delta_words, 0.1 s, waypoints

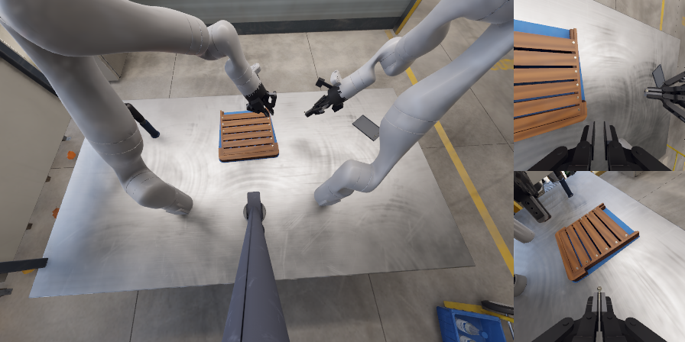R 239 613 519, -62 78 -2, 36 32 88, 2. L 46 564 482, 48 88 3, 88 -48 6, 12. Camera 800, 0 93 36, 100 0 0

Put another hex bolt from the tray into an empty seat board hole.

R left 112 up 30 near 8 tipaway 20 ccw 22 tipleft 12 close 2 L right 26 up 18 near 4 tipright 4
